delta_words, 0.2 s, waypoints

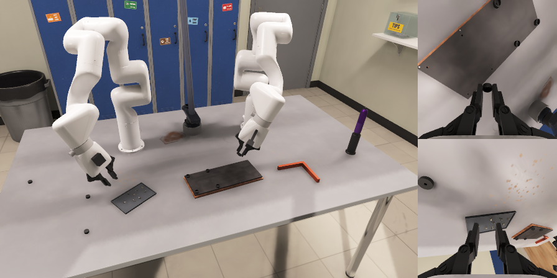R -371 733 867, 43 90 1, 53 -26 81, 28. L 162 712 1041, -42 91 -2, -87 -40 28, 16. Camera 816, 1 54 84, 100 -2 0

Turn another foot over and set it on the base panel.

R left 50 down 12 near 11 tipnear 4 cw 1 tipleft 9 open 1 L right 9 down 9 away 10 tipaway 4 cw 1 tipright 9 close 6
